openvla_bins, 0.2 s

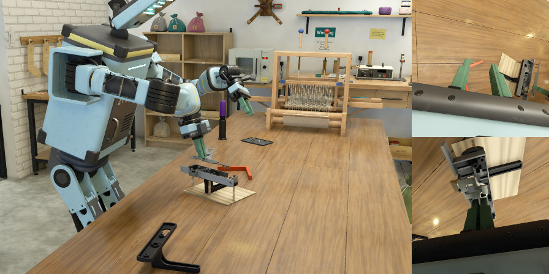R -13 66 1734, 26 96 3, 67 -21 72, 3. L 183 -108 2001, 38 85 -37, -50 -15 -85, 35. Base. Camera 637, 1 -97 -24

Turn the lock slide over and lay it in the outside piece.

124 132 129 125 126 129 1 136 117 148 173 142 107 82 128 128 128
